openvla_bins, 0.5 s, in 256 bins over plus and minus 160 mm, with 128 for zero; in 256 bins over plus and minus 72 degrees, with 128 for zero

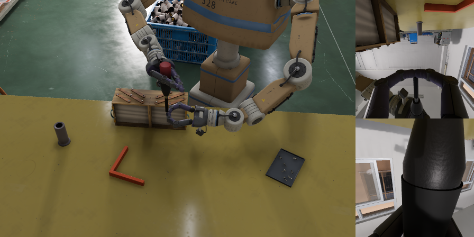R -23 -91 1056, 30 66 -69, 95 -21 21, 0, tips 0 24 143, 0 31 158. L -41 -19 1228, -99 -11 9, -14 69 -71, 0, tips 0 7 130, 0 -6 130. Base. Camera 1781, 1 -71 -70

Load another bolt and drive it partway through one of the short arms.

132 128 130 129 124 124 0 128 128 128 128 128 128 128 128 128 128 128 128 1 128 128 128 128 128 128 128 128 128
